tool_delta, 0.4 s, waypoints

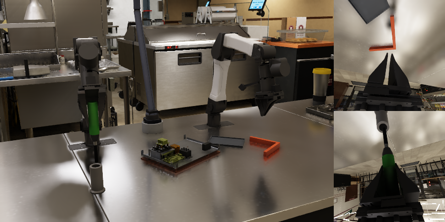R -227 326 1055, 15 77 -62, 97 0 24, 30. L 387 411 1440, 11 98 -18, 85 0 52, 9. Camera 1307, 0 26 96, 100 2 0

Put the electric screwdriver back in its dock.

R501498505500499500490 L500500500500500500501
